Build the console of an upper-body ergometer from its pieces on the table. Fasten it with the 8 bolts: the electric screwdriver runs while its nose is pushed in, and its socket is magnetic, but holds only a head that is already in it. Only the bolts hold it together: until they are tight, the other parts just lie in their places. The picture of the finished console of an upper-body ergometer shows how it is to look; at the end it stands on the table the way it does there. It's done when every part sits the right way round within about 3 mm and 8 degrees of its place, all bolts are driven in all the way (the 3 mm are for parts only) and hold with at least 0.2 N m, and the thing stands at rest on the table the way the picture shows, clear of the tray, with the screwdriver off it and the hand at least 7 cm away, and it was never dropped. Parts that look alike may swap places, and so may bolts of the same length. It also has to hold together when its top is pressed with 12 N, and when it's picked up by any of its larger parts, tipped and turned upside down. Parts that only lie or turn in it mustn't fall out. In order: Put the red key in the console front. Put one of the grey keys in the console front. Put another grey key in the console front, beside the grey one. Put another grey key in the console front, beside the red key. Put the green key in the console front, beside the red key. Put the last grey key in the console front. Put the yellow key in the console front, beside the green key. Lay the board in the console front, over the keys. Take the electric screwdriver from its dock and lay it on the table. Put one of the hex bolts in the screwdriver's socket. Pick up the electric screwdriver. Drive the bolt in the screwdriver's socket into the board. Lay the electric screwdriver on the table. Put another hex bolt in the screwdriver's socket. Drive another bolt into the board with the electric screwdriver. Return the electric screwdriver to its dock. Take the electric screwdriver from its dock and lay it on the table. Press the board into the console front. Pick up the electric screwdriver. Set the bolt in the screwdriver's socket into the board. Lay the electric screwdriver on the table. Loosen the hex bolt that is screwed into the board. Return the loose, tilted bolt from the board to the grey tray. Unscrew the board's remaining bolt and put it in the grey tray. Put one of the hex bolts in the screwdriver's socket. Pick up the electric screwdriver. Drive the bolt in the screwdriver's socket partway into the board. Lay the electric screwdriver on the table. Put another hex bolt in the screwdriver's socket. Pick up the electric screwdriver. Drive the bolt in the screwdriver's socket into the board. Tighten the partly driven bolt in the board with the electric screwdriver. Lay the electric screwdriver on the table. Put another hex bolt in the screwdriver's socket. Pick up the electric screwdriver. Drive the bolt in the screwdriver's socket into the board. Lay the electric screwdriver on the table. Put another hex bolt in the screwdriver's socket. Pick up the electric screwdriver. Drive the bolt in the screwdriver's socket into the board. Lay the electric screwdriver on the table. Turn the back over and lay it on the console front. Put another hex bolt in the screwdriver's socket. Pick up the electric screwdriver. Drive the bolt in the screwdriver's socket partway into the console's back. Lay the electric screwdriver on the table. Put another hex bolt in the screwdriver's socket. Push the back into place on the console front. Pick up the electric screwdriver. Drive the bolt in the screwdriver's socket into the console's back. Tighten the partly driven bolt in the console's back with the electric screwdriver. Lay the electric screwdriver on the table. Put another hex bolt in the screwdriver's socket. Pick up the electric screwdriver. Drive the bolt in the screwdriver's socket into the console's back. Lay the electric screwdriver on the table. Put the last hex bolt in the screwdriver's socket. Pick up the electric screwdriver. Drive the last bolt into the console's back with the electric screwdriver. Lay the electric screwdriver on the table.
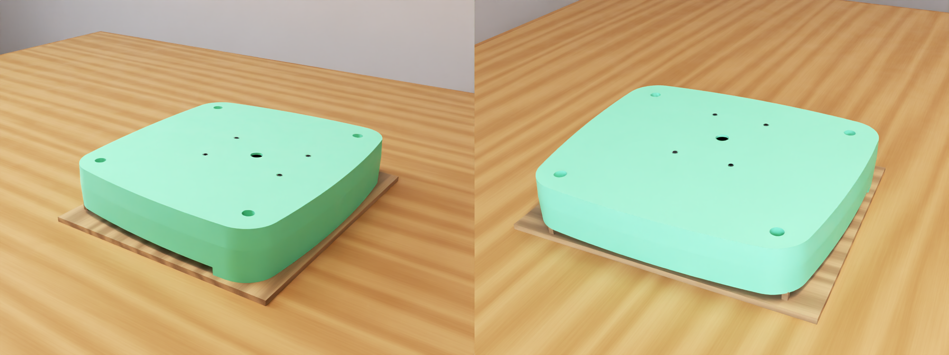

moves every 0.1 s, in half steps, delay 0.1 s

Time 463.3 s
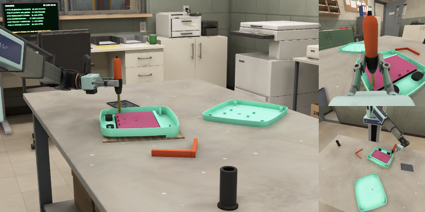C513 R460579685595497470470498405030e398573679

hold
hold
R500506500
R500504500
